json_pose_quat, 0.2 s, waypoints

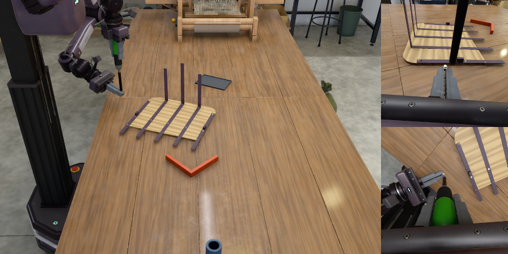R 251 10 1002, 0 -1 -100, 75 -67 0, 30. L 243 24 823, 84 -43 -32, -45 -89 0, 2. Base. Camera 534 -1433 1655, 0 82 -57, 100 0 0
{"right": {"position": [0.251, 0.010, 1.002], "rotation": [0.002, 0.913, 0.408, -0.002], "gripper": 0.030}, "left": {"position": [0.243, 0.024, 0.823], "rotation": [0.137, 0.792, -0.188, 0.565], "gripper": 0.002}, "base": [0.000, 0.000, 0.000]}

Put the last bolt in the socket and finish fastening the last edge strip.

{"right": {"position": [0.250, 0.011, 1.003], "gripper": 0.000}, "left": {"position": [0.243, 0.025, 0.823], "gripper": 0.000}, "base": [0.005, -0.010, 0.027]}
